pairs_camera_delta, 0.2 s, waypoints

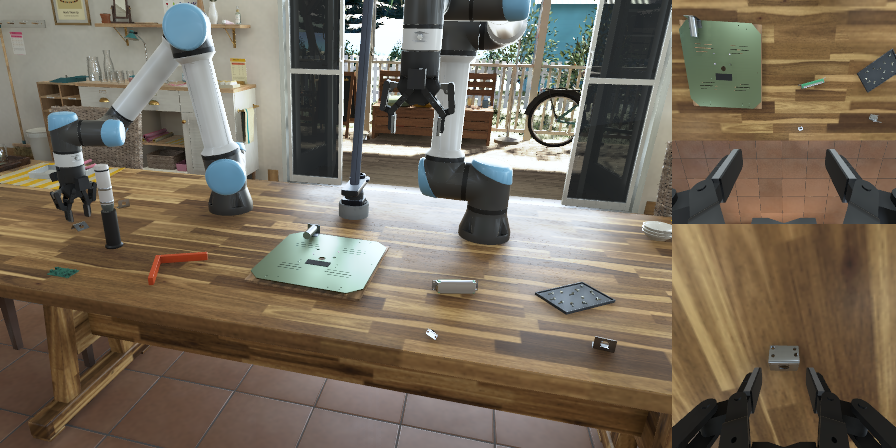R -782 -36 1504, -4 92 38, 50 -31 81, 49. L 162 -194 1006, -1 93 36, 96 10 -24, 85. Camera 1338, 1 -93 -37

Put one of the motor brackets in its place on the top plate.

R: position x=+1 y=+0 z=+0 rotation rx=+0.0 ry=+0.5 rz=+0.2
